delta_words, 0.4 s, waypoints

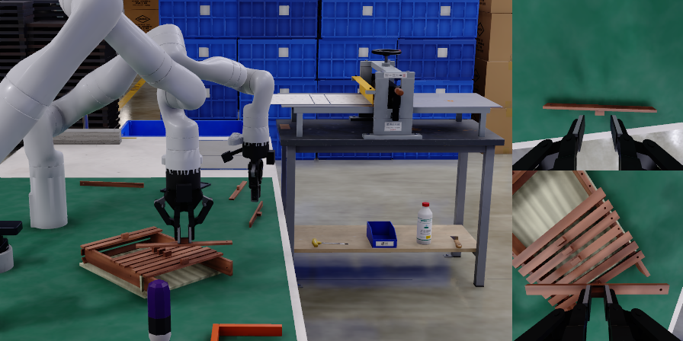R -156 550 1638, 0 100 0, 99 0 12, 17. L 1 594 2125, 0 100 0, 12 0 99, 37. Camera 669, 0 24 97, 100 0 0

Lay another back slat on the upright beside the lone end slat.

R left 69 down 7 away 63 ccw 24 close 5 L right 0
